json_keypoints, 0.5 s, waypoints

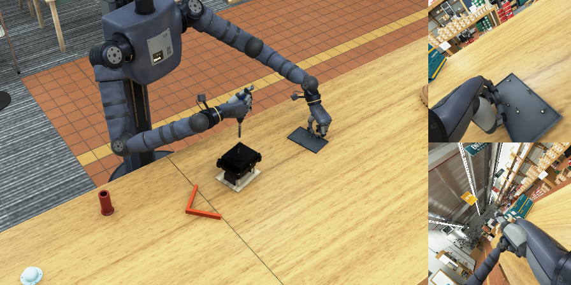R 508 50 315, -26 96 10, 96 25 13, 0, tips 66 95 79, 21 41 77, 5 38 75, -11 36 73, -28 43 75. L 689 314 10, -1 -17 -98, -97 23 -3, 4, tips 17 -33 107, 18 -61 108, 6 -43 74, -10 -40 66, -21 -39 59. Base. Camera 1391 -1172 1415, -48 56 -67, 76 64 -1
{"right": {"points": [539.6, -65.5, 302.7, 498.6, 47.1, 313.8, 517.8, 52.1, 316.4], "thumb": [66.2, 94.7, 79.3], "index": [21.4, 40.9, 77.3], "middle": [5.1, 37.9, 75.2], "ring": [-10.9, 35.8, 73.3], "little": [-28.4, 43.4, 75.3]}, "left": {"points": [689.4, 334.4, 128.6, 677.3, 316.4, 10.0, 700.2, 311.0, 10.8], "thumb": [17.5, -33.3, 106.6], "index": [18.3, -60.6, 108.2], "middle": [6.0, -43.3, 74.4], "ring": [-9.7, -40.5, 65.6], "little": [-21.1, -38.8, 59.4]}, "base": [0.0, 0.0, 0.000]}

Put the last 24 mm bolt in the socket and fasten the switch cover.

{"right": {"points": [539.4, -65.7, 303.8, 498.3, 47.0, 314.3, 517.5, 52.0, 316.9], "thumb": [63.9, 95.7, 79.7], "index": [21.7, 42.1, 72.4], "middle": [5.1, 39.9, 69.0], "ring": [-11.0, 37.0, 67.5], "little": [-28.5, 42.9, 72.6]}, "left": {"points": [689.1, 332.5, 120.4, 675.6, 314.9, 1.9, 697.1, 307.7, 2.7], "thumb": [17.5, -33.9, 106.0], "index": [18.2, -60.4, 108.1], "middle": [6.0, -43.4, 74.6], "ring": [-9.7, -40.5, 65.7], "little": [-20.9, -38.9, 59.4]}}
